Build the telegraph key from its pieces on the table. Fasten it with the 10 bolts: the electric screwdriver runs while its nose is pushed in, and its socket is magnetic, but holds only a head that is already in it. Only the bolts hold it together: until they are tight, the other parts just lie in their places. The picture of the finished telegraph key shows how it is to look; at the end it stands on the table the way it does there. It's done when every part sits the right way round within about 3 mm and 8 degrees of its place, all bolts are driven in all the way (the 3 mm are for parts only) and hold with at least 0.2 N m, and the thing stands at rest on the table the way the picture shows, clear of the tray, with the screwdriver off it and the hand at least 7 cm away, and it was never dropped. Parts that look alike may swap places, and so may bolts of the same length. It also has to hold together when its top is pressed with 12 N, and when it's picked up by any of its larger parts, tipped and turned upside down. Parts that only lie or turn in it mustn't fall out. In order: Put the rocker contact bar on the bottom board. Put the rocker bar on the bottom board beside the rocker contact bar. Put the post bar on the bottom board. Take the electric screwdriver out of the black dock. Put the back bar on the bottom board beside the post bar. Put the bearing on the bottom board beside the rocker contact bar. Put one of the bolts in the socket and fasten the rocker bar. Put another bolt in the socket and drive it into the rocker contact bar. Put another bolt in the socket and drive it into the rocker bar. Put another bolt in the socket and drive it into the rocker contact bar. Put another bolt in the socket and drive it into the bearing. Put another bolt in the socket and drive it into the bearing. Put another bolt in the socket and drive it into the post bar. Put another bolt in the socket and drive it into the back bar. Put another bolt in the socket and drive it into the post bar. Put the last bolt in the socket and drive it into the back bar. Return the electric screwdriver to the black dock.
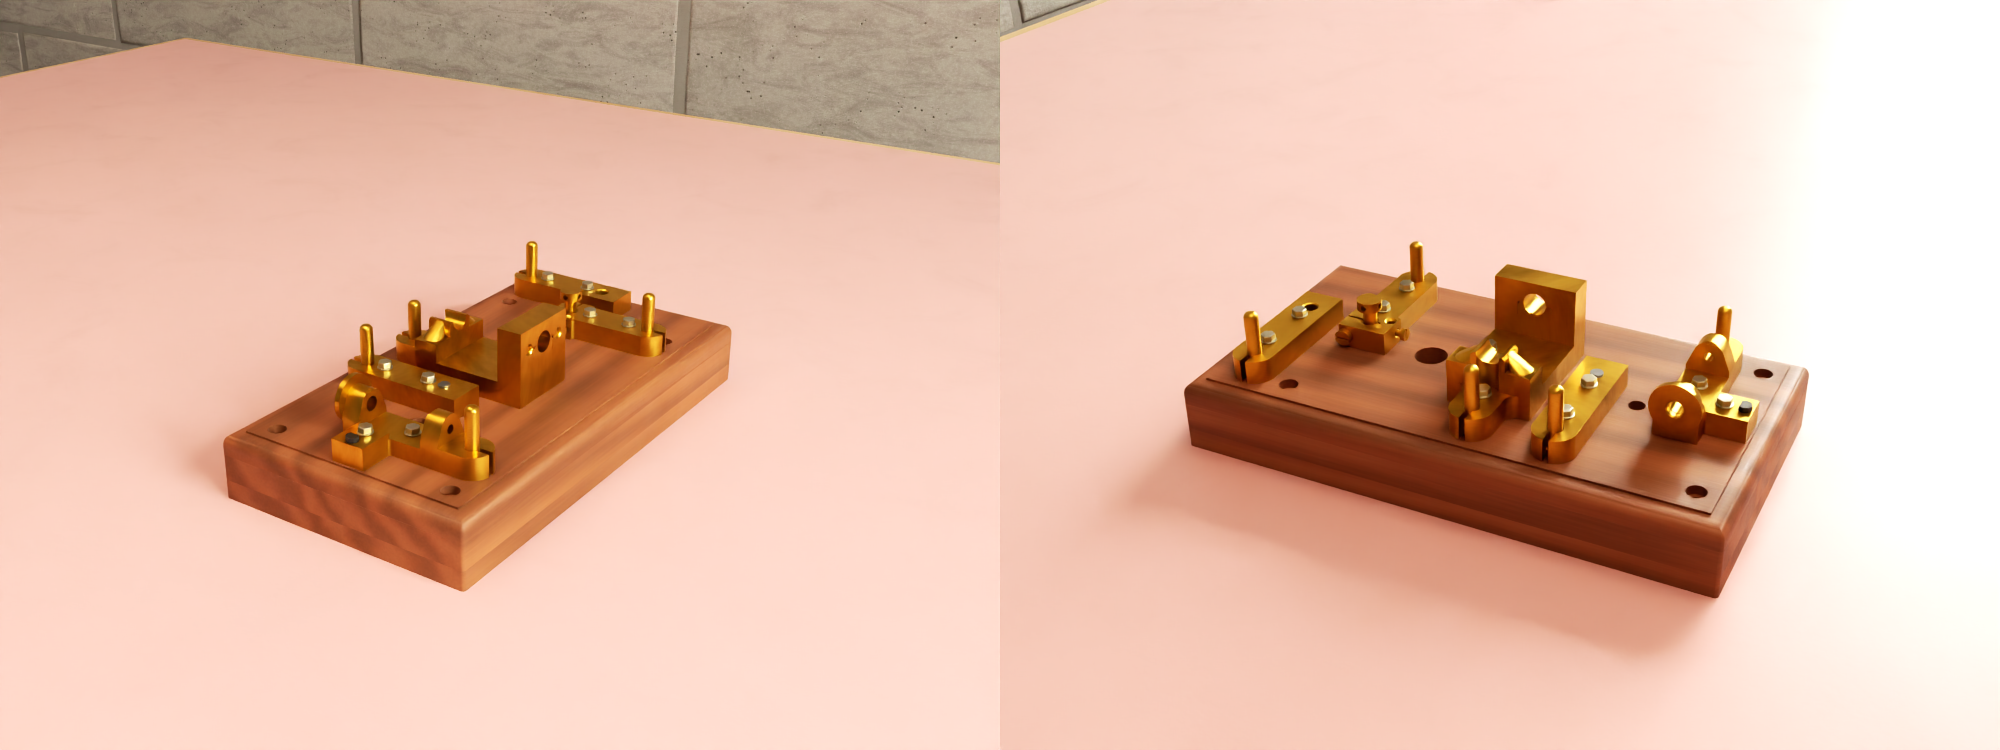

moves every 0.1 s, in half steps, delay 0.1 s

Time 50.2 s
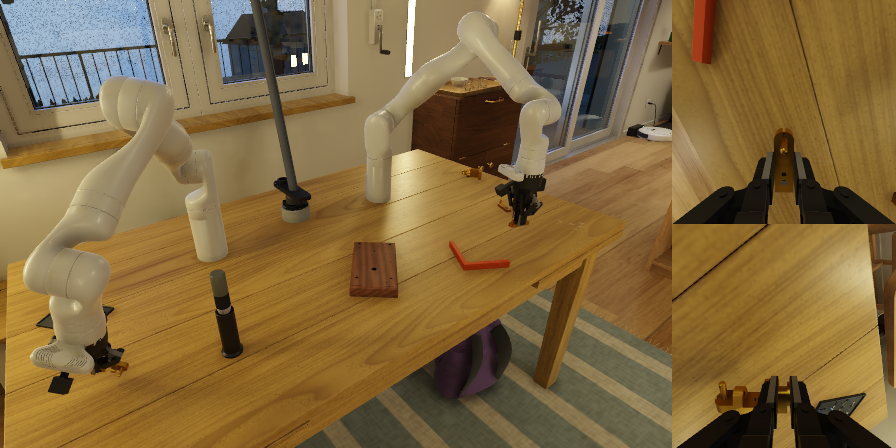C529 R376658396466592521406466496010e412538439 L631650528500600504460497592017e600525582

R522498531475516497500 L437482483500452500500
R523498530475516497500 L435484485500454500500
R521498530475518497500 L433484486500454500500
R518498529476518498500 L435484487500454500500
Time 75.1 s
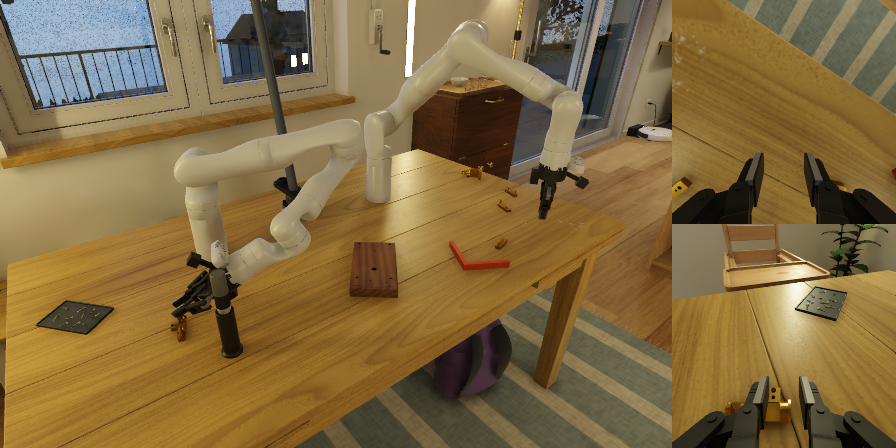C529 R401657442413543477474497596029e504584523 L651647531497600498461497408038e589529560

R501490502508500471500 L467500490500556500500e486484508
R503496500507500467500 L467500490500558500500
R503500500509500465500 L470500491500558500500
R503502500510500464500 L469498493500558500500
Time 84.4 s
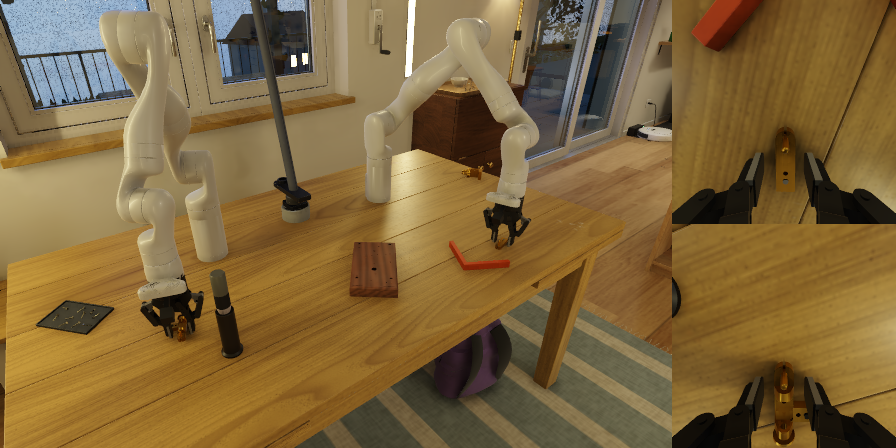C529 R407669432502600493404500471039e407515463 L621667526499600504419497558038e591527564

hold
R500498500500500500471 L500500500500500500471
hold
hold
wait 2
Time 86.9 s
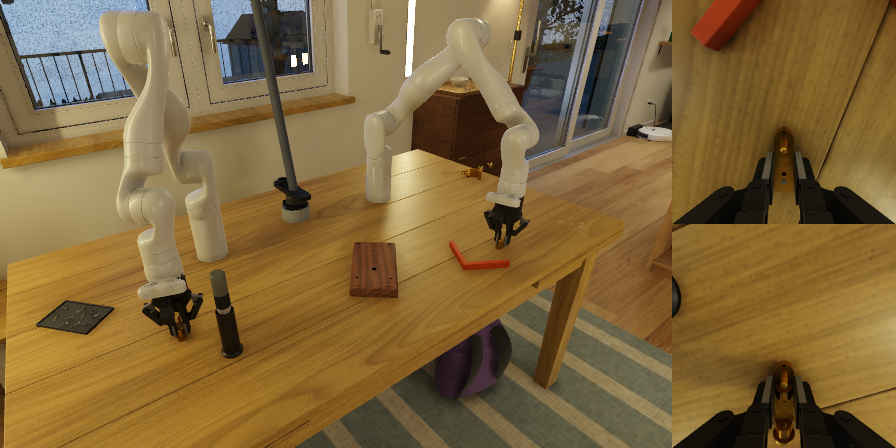C529 R407669432502600493404500471017e407514463 L621666526499600504419497558017e591527564

L492460499500496500500
L481448495500488500500
L465450491501478502500
L450456488500468500500
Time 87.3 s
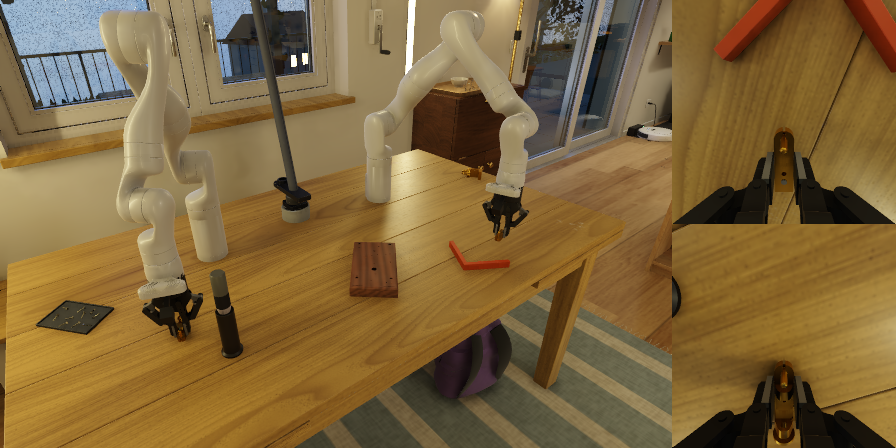C529 R407669432502600493404500471017e407514463 L618658525499600503415497553017e586523567

L436468486500458500500e435472487
L431476486500456500500
L433478486500456500500
L433478486500456500500
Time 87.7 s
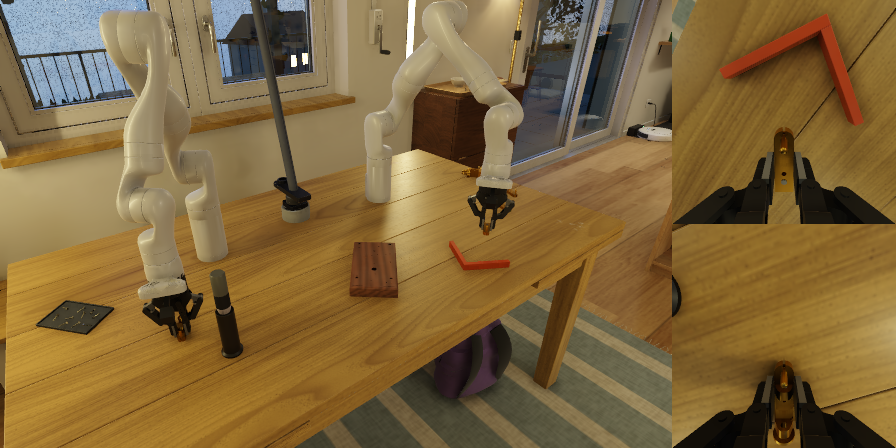C529 R407669433502600493404500471017e407514463 L605651522498600502403497525017e574516566

L431478483500458500500e436484489
L431476483502458499500
L434478483503458500500
L437480483501458502500
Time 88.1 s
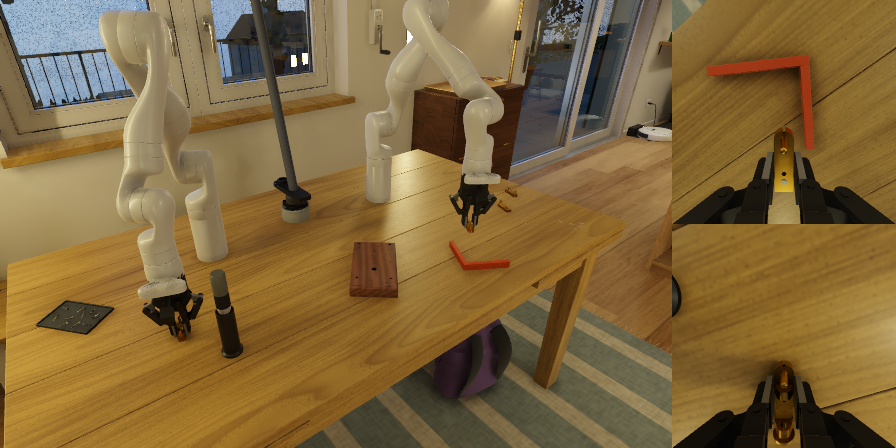C529 R407669433502600493404500471017e407514463 L590646518497600502400497493017e560512564

L434480483500456500500e434492493
L426478479500450500500e408494486
L420480479500446500500e395500483
L418486480502446499500e399506484
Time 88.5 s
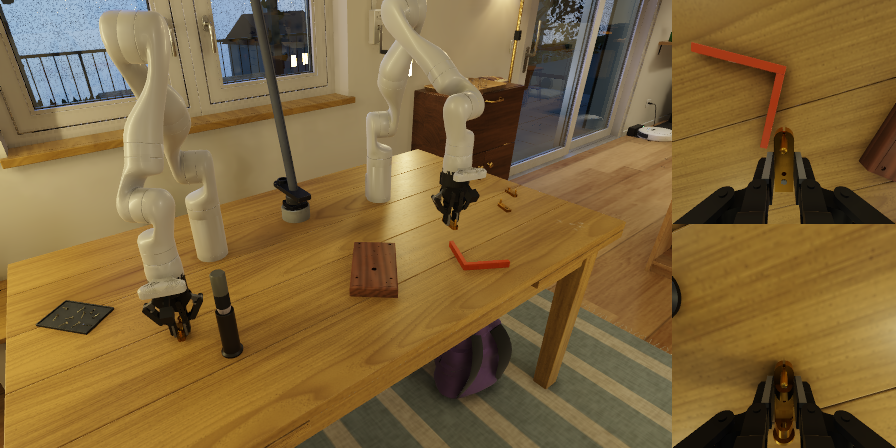C529 R407669432502600493404500471017e407514463 L575642514496600500409497458017e545511563

L417492481502446499500e402510488
L417498484502444499500e400516489
L418500485500444500500e399520490
L415502485501446502500e397528491
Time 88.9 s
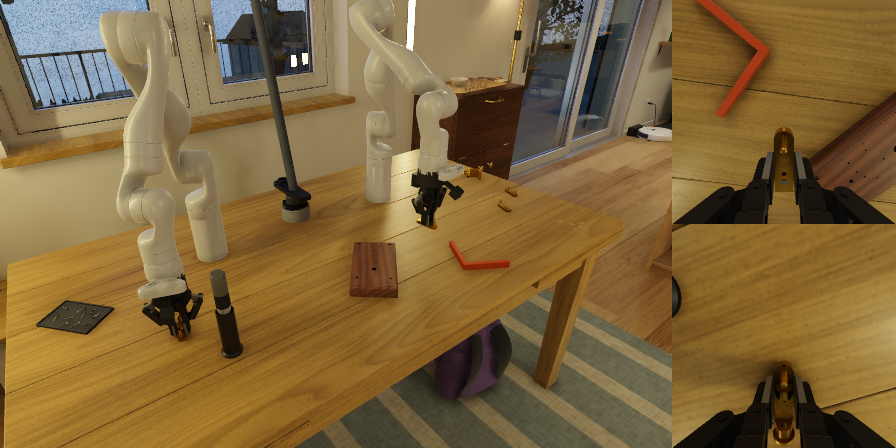C529 R407669432502600493404500471017e407514463 L558640510497600499434497424017e524512560

L417500481500446500500e394534494
L416500479500446500500e391544493
L418502480500448500500e399544497
L425506482500454500500
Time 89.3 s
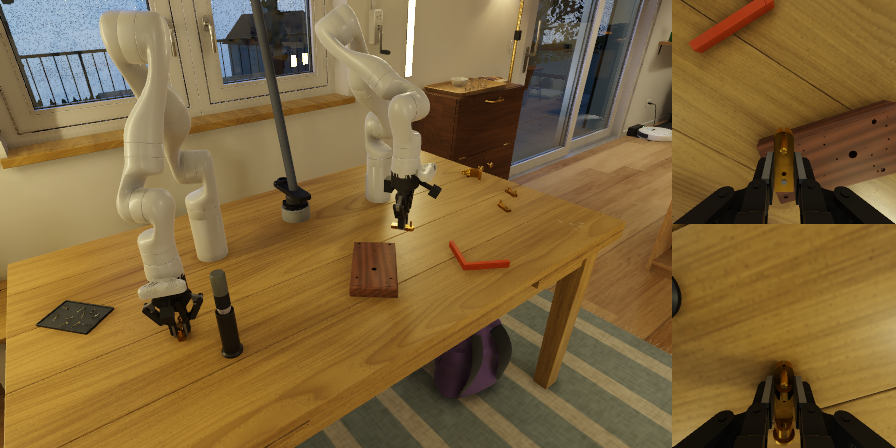C529 R407669432502600493404500471017e407514463 L540640505497600497470497405017e501519559

L439514484500462500500
L457522488501472502500e476518496
L474532495501484502500
L489538499500492500500
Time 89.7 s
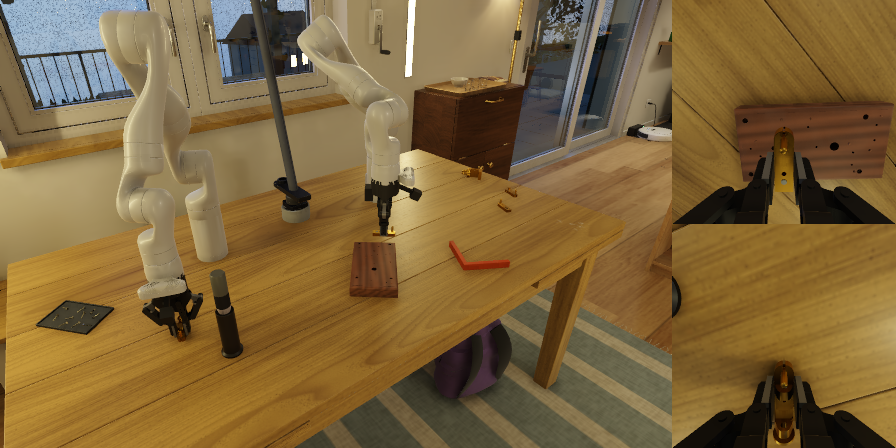C529 R407669432502600493404500471017e407514463 L529644502498600498495497400017e489526559

L498542501
L500542503
L500540503
L500532503
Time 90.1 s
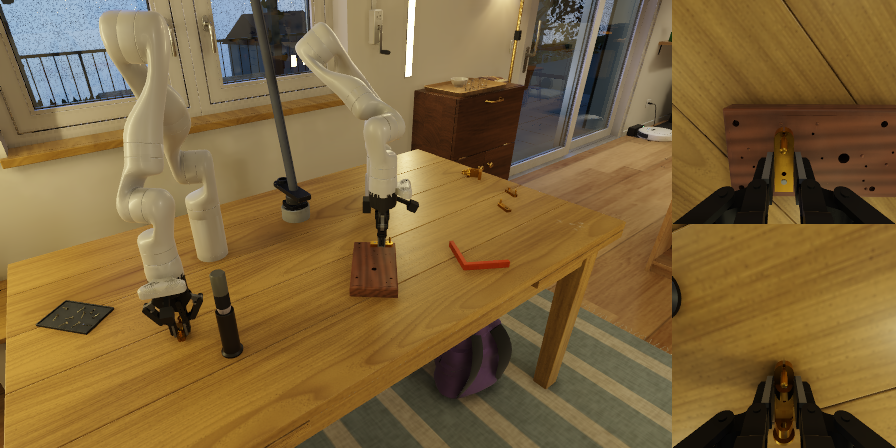C529 R407669432502600493404500471017e407514463 L528653503498600498498498400017e487530555

L503522500
L503512500
hold
hold
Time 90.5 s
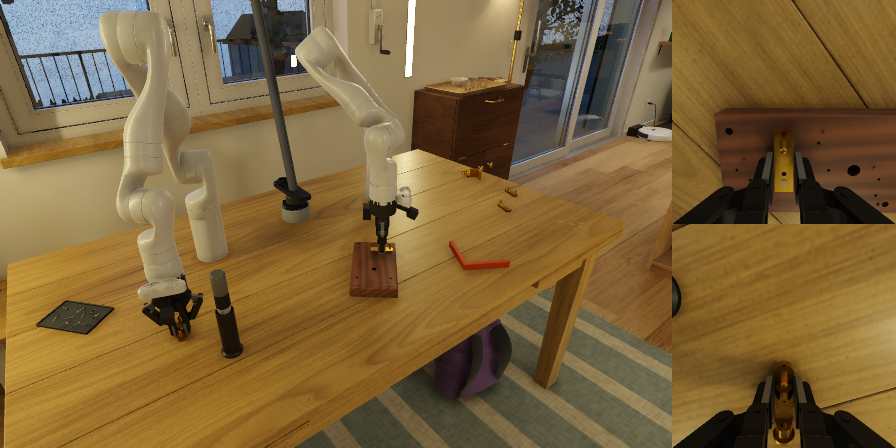C529 R407669432502600493404500471017e407514463 L528657503498600498498498400017e487532553

L499498498
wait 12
L500500500
L499504498
L499506498
L500508500
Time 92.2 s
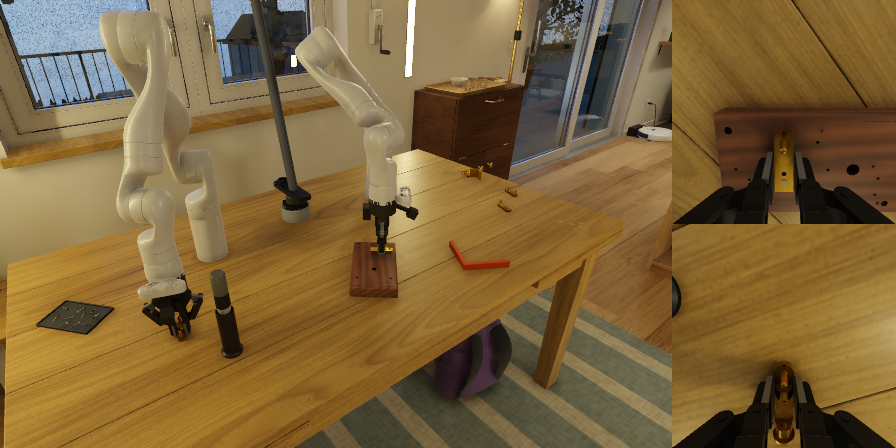C529 R407669432502600493404500471017e407514463 L528657503498600497498497400017e487532553

L500506500
L501506502
L502504499498500501500
L500506500
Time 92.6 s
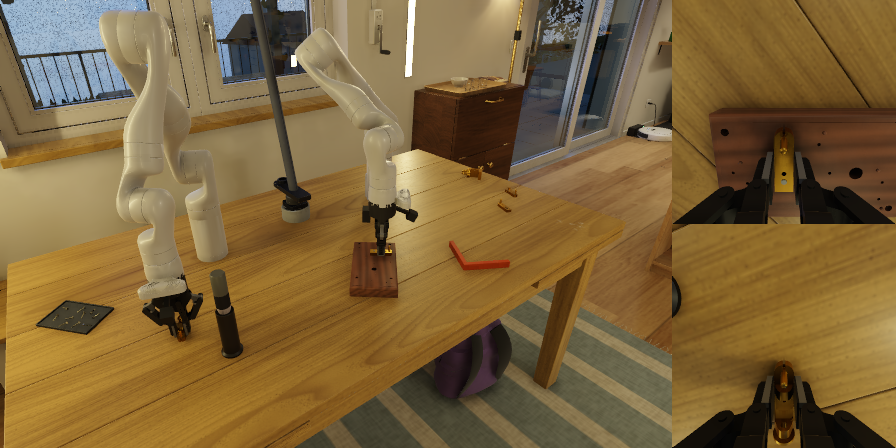C529 R407669432502600493404500471017e407514463 L528659503498600497498497400017e487533552

L498506501
hold
L500508500
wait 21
L500508500500500500515
R500496500 L500508500500500500509
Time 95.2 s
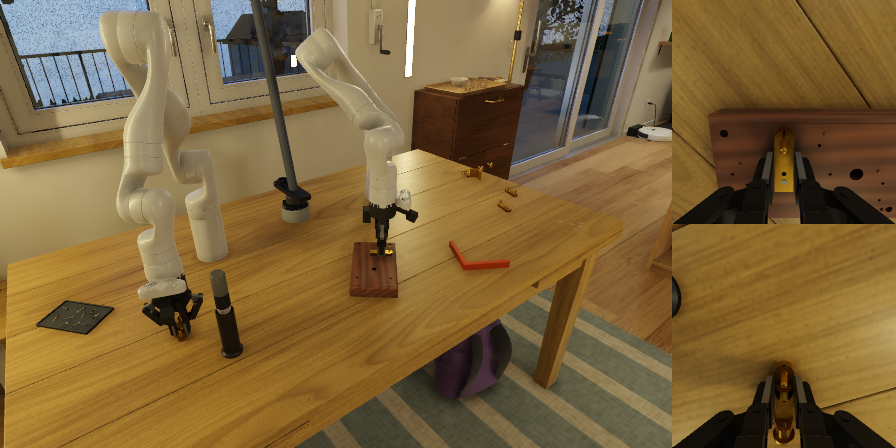C529 R407669432502600493404500471017e407514463 L528659503498600497498497400017e488533552

R500490500
R500474500 L497500500
R500456500 L497488500
R500434500e508466559 L497472500
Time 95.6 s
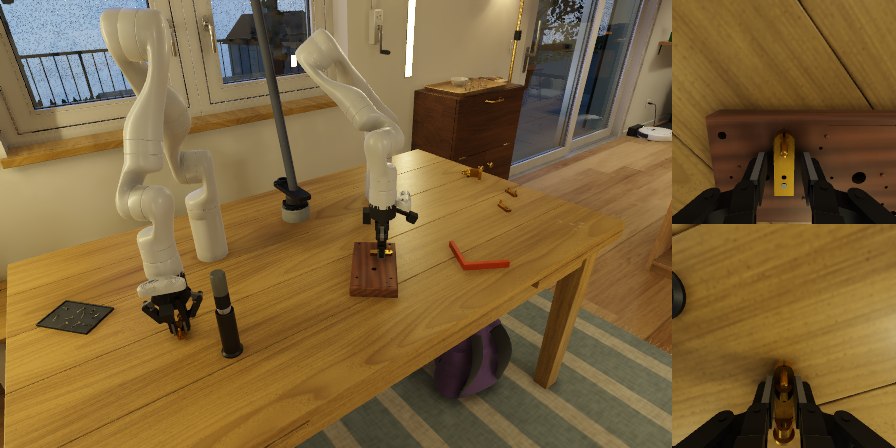C529 R407666433502600493404500471017e407513465 L528660503498600497498497400032e487533551

R501424502 L500458503
R501420502 L503442500e502474529
R500422503 L509434505500502500500
R498420501 L523438513500506500500
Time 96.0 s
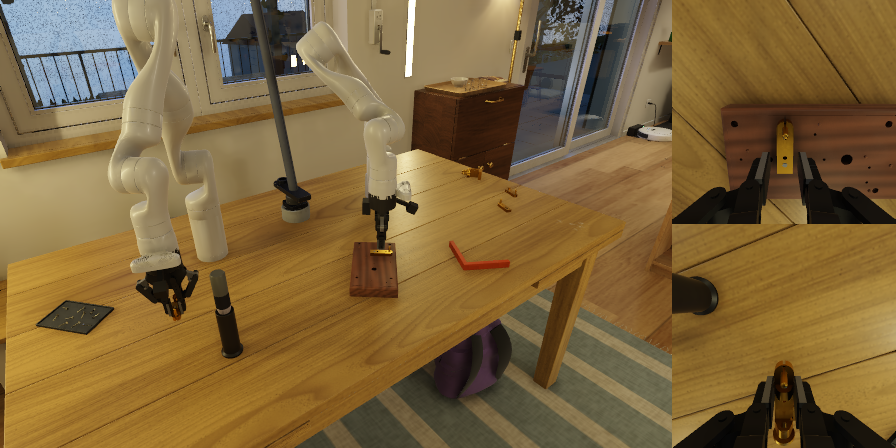C529 R407651433502600493404500471017e408505479 L528652503498600497498497400026e488529556

R500418497 L541452527502510499512
R502418499 L558472541503516500500
R500418500 L573488552500522500500e549468510
R502418499 L582498563500526500500
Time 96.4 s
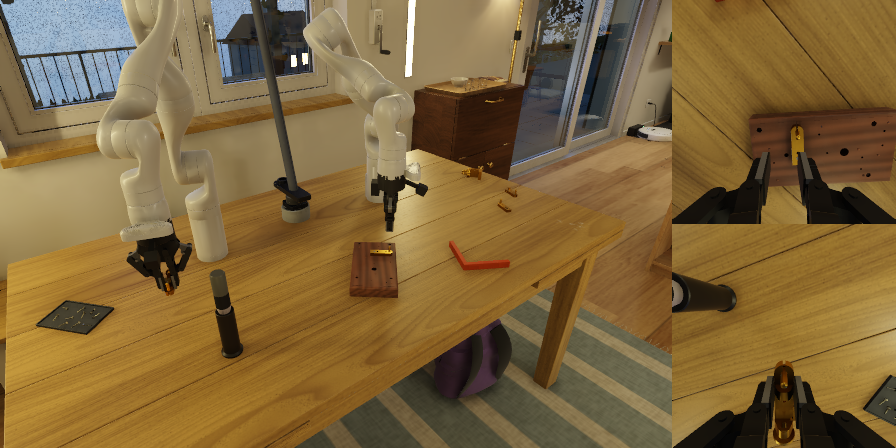C529 R407634433502600493404500471017e406500494 L536641508497600497490497401026e494521562

R504420495502498499500 L587498567500526500500
R508426497502494499500 L592498566502526499500
R510436500501490502500 L589498563502528499500
R521452504501478502500 L587502559500526500500
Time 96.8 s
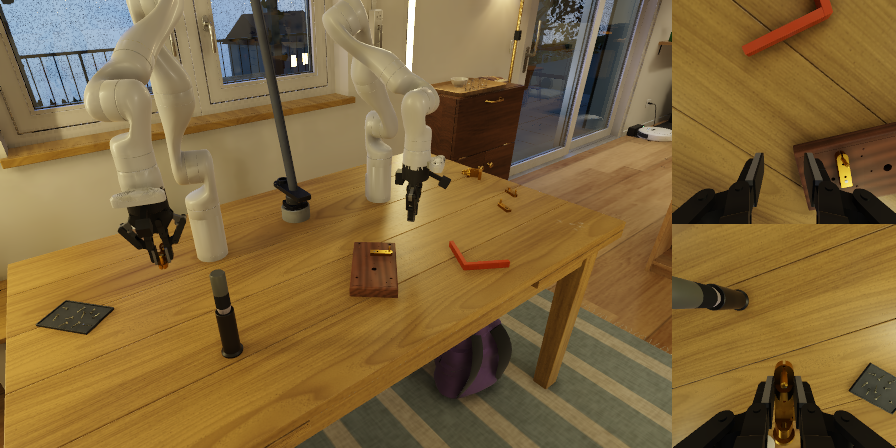C529 R408617433502600493405500469017e404497504 L554640522497600498471497404038e508513564

R534470504502466499500 L587504559500526500500e589472520
R546482504500456500500 L583504562502526499500e600468534
R552488505500450500500 L583498565499524498500e597470544
R558492503500448500500 L582498563499524498500
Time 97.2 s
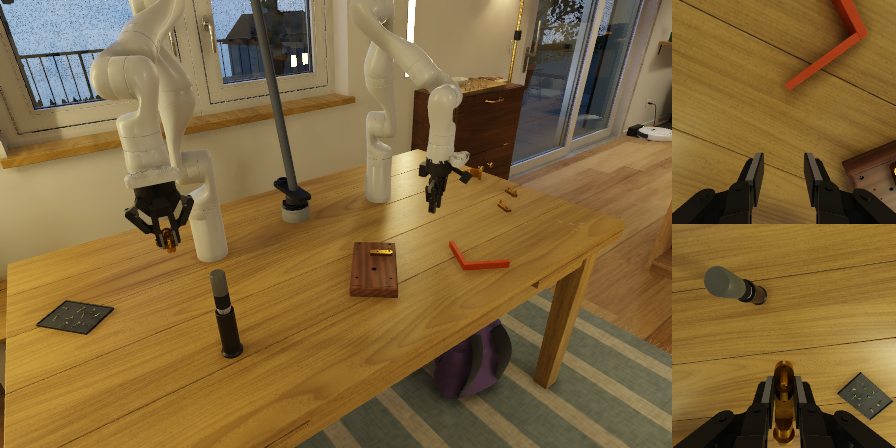C529 R414609434503600494414500448017e403497507 L572641535496600499452497412038e527507568

R558496500500448500500 L580500557500524500500
R562498498500450500500 L575504554502522499500e561496513
R564494498502450499500 L576506555502522499500
R567492498502450499500 L574506556500524500500
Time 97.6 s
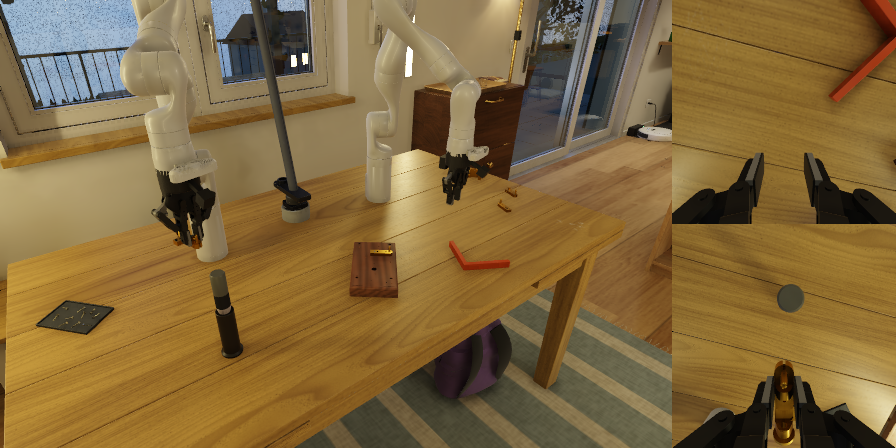C529 R427608435505600495441499420017e405497506 L589641548496600499437497422038e543505573

R570494496500450500500 L576508555500522500500
R573494496500452500500 L579508555499522498500
R575494505500450500500 L579510555500524500500
R572496515500448500500 L581510556500524500500
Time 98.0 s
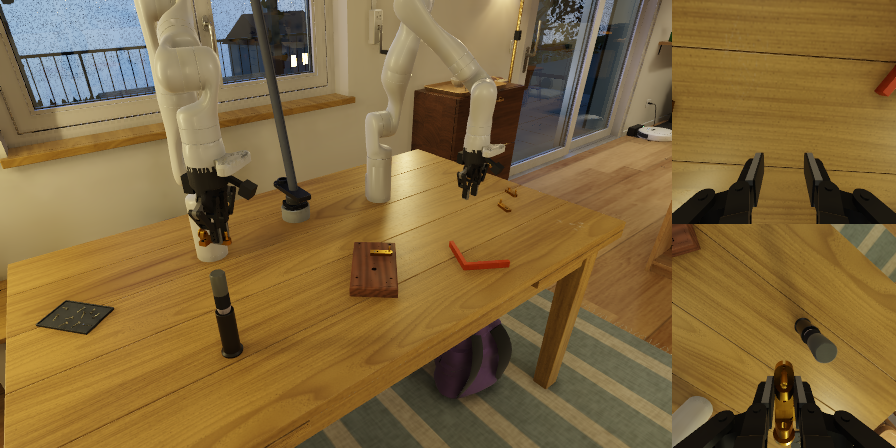C529 R442606435506600498474500403017e408498501 L605643560496600500424497435038e556506575

R571496526500448500500 L581510556500524500500
R569498533502446499500 L582512560500524500500
R568498541500444497500 L582512560500524500500e568520513
R564498547499444498500 L585512561499524498500
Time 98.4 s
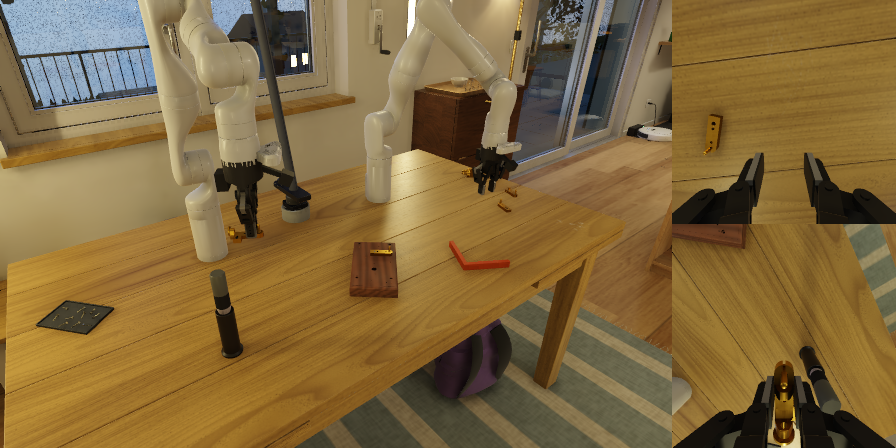C529 R457606441506600501514500401017e412499499 L623645572496600501414497450038e571509578

R563498552500444500500 L579514555499524498500
R563498555500444500500 L565522551500520500500
R558500559500444500500 L543532535500514500500
R552502564500442500500 L526540520500508500500
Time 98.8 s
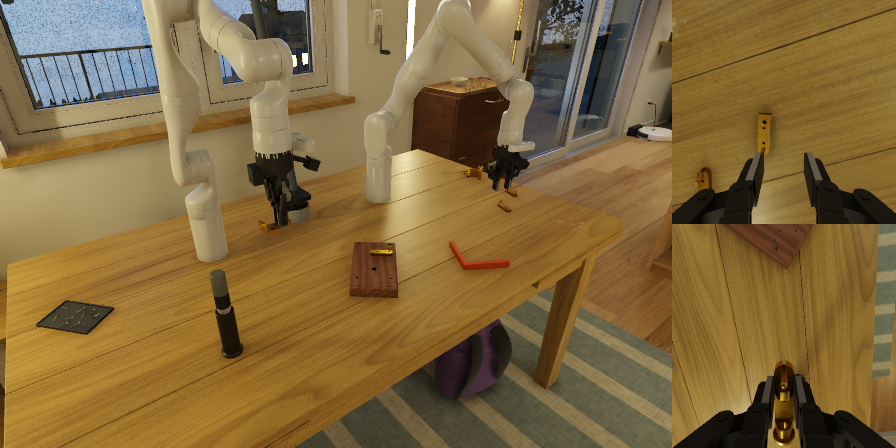C529 R470606453506600503553500416017e414499500 L639649584496600501406497466038e585514582

R547508564500442500500 L515540506
R548516562500444500500 L507536502
R545524561502444499500 L501524502
R539528561502442499500 L500514500
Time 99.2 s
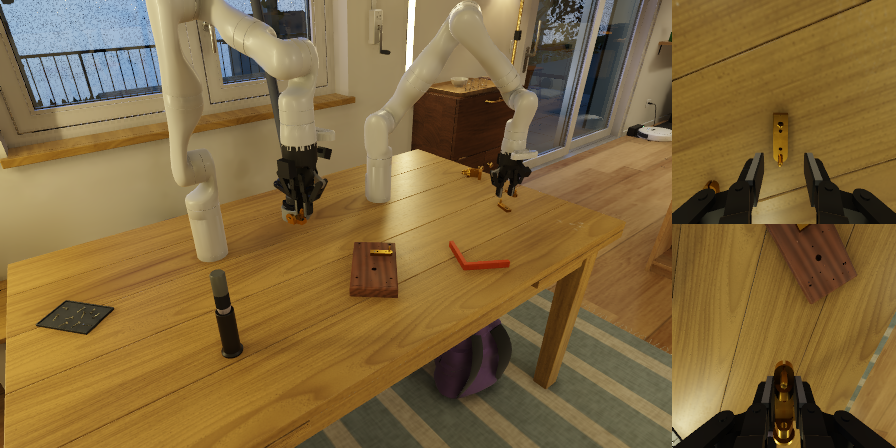C529 R480607466504600505584499446017e416499500 L643657587496600501405496469038e593519582

R534530560500442500500
R528532559500444500500
R524534560500444500500
R518530559500444500500
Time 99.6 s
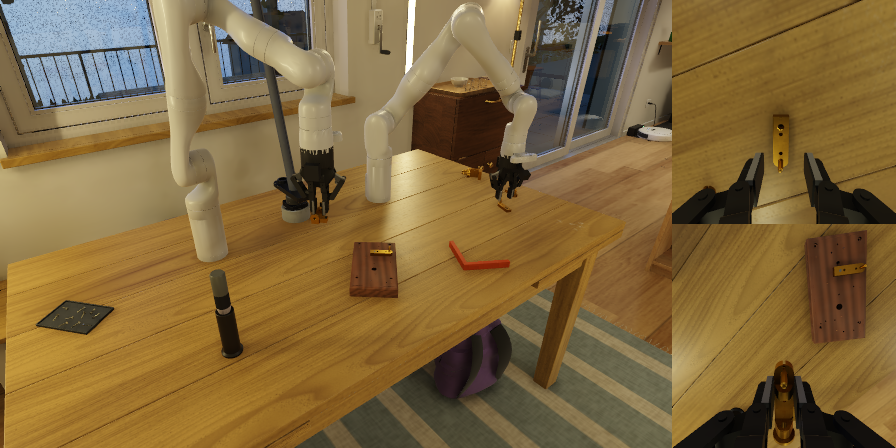C529 R487614479501600507599500486017e420500498 L643659587496600501405497469038e594520582

R512530561500442500500
R507530558500442500500
R510532555500442500500
R521530550502444499500
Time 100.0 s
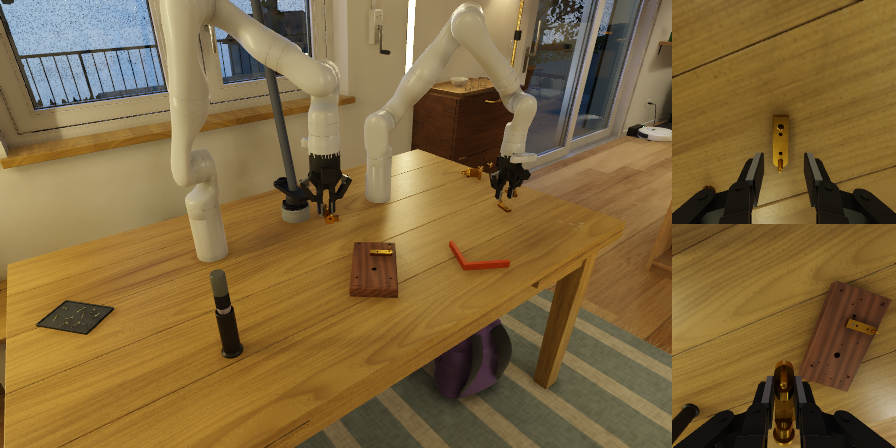C529 R489621492498600507596500529017e424501497 L643659587496600501405497469038e594520582

R533532545502444499500
R540532542500444500500
R548534539499442498500
R551536536499442498500
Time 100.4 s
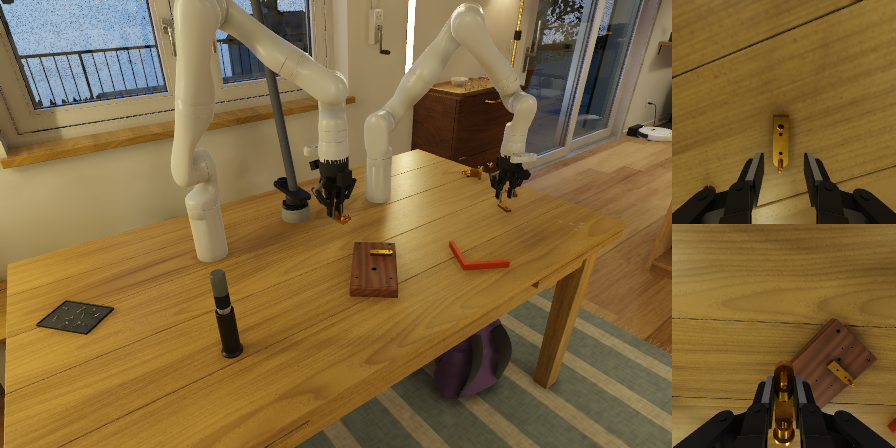C529 R495628501495600506575500566017e432505493 L643659587496600501405497469038e594520582

R551536536500444500500e565532485
R552536538500444500500
R548534536499446498500
R546534533499448498500
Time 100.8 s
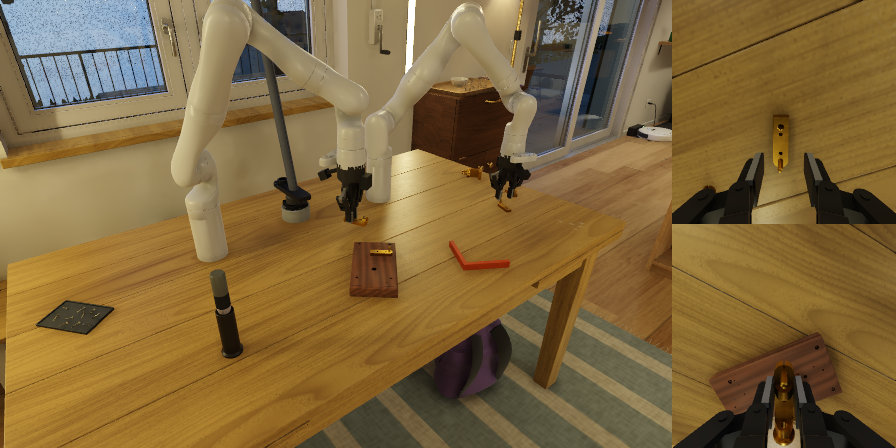C529 R506636508493600503540500592017e446512489 L643659587496600501405497469038e594520582

R537534525499458498500
R526538520500470500500
R514542512500484497500
R506544505502494499500
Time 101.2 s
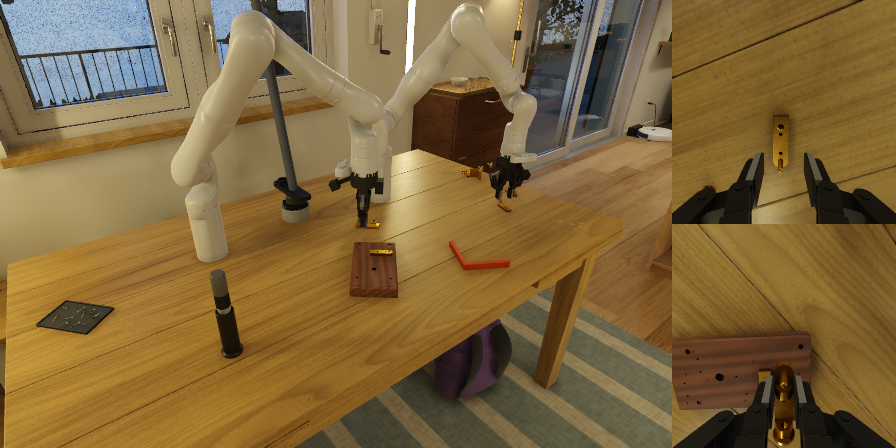C529 R514644513493600501509500600017e457520487 L643659587496600501405497469038e594520582

R502546499
R500542500500500500500
R498536501
R500530503
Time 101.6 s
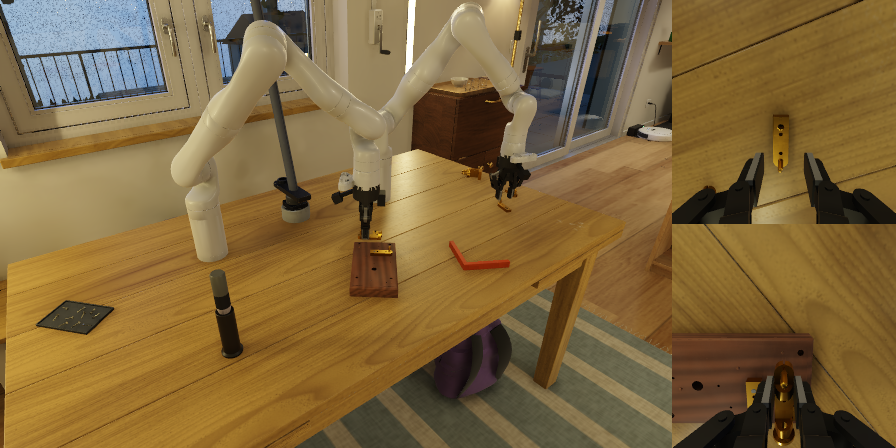C529 R515654513493600501506499600017e463525486 L643659587496600501405497469038e594520582

R500520503
R500510500
hold
R499500498
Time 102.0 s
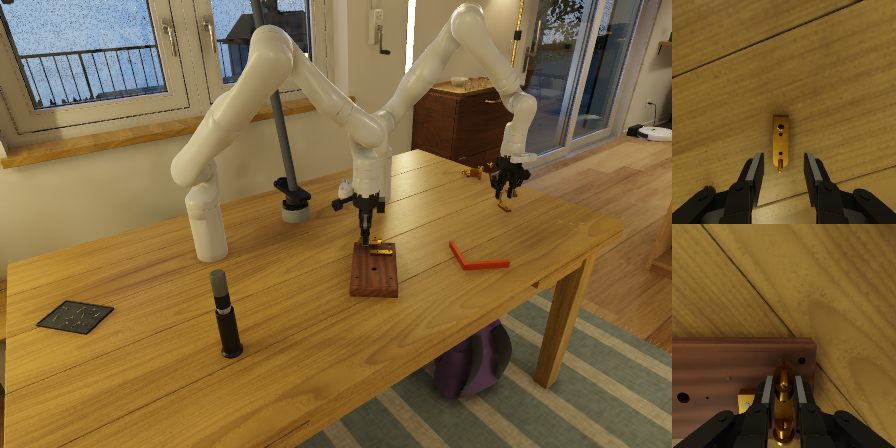C529 R515659514493600501506500600017e466527486 L643659587496600501405497469038e594520582

hold
hold
hold
hold
hold
R500500500
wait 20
R500500500 L501502502
R500504500 L502506503
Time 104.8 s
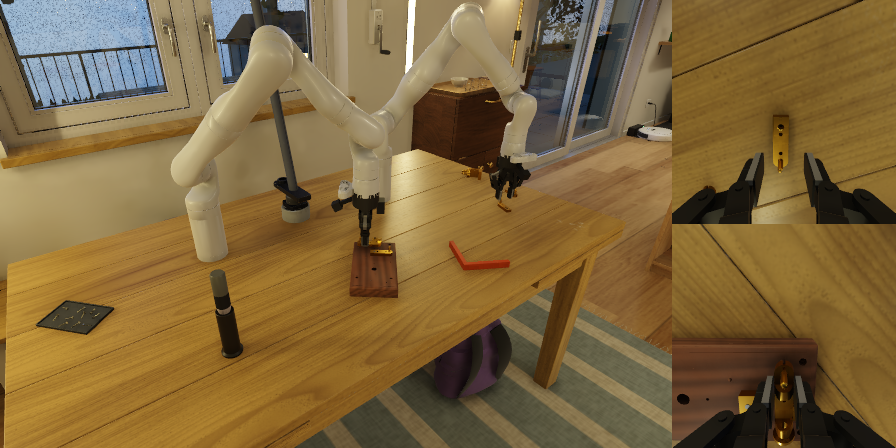C529 R515659513493600501506500600017e466527486 L643659587496600501405497469038e594520582

R500506500 L504514505
R500508503 L506524505499502498500
R500506503 L505530506
R498506501 L501532504
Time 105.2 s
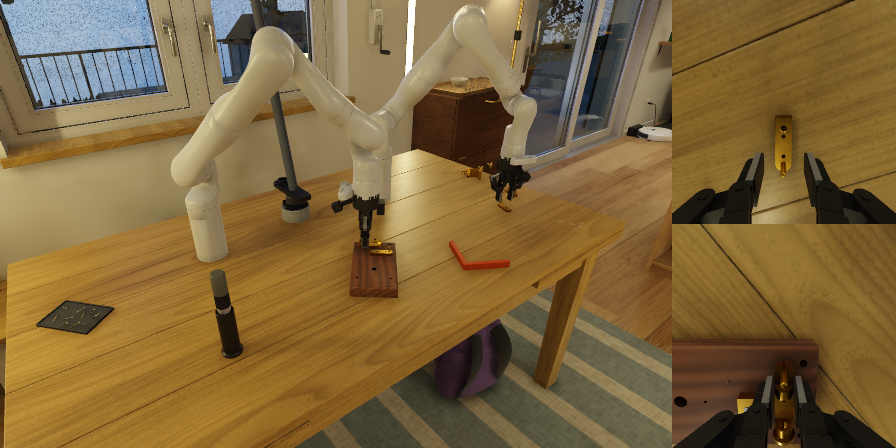C529 R515660514493600501506500600017e466528486 L644662588497600501405497470038e596521583

R500504500 L499524498e513516487
R502504499 L499514498
R503504500
R503506500 L500502500
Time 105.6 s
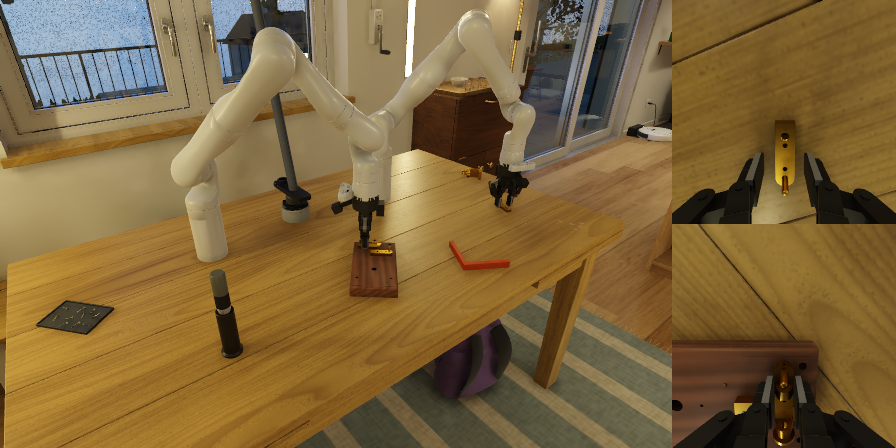C529 R515661514493600501506500600017e467528486 L644667588497600501405497470038e600524581

L500500500500500500471
hold
hold
hold
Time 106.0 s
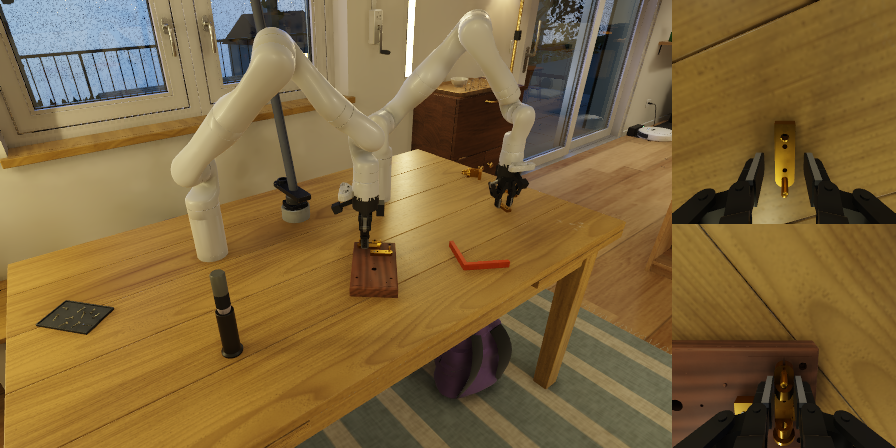C529 R515661514493600501506500600017e467528486 L644667589497600501405497470030e600524581

hold
hold
hold
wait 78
R503508500500500500514
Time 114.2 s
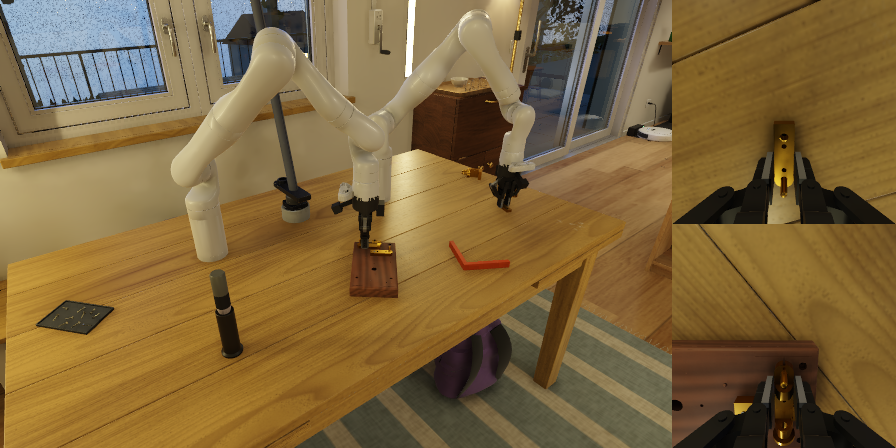C529 R515661514493600501506500600017e467528486 L644667588497600501405497470017e600524581

R503508500500500500509 L500496500
L499492498
R500496500 L500478497
R500490500 L496462495500502500500
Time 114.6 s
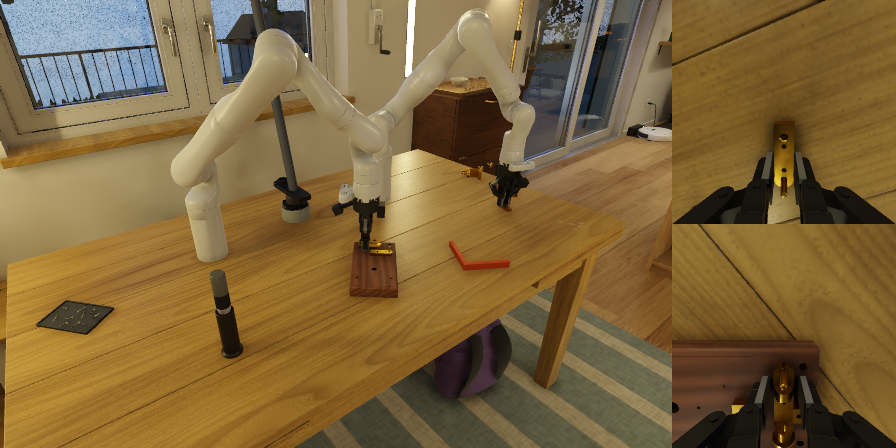C529 R515662514493600501506500600027e468529486 L644666588497600501405497470017e599524581

R499480498 L489450486500506500500
R499466498 L474448472501512502500
R497448500 L454456454501520502500
R496436501 L441466440502526499500
